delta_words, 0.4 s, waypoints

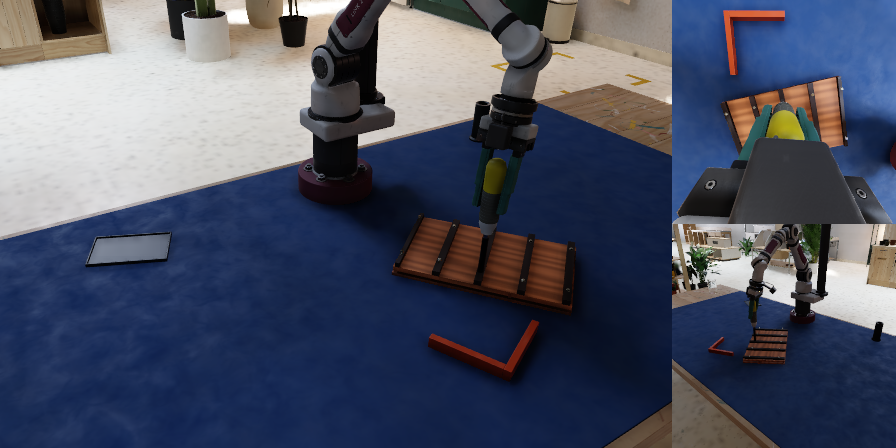R 257 482 845, -12 98 -16, -78 1 63, 33. Camera 653, 0 53 85, 100 -1 0

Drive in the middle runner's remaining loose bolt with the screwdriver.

R down 5 tipaway 0 close 10
